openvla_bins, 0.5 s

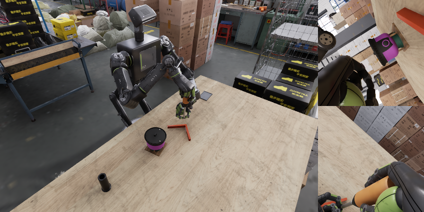R 151 -47 966, 4 76 65, 82 35 -46, 28, tips 15 24 124, 24 67 125, 6 67 125, -10 43 56, -21 41 51. L 151 78 1069, 4 74 -67, 100 -2 4, 0, tips 18 -39 106, 20 -51 108, 7 -45 64, -10 -42 57, -22 -41 52. Base. Camera 884, -1 -77 -64

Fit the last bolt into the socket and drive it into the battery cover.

127 123 125 128 128 128 35 128 128 128 128 128 128 128 128 128 128 128 128 128 128 128 128 128 128 128 128 128 0 128 128 128 128 128 128 128 128 128 128 128 128 128 128 128 128 128 128
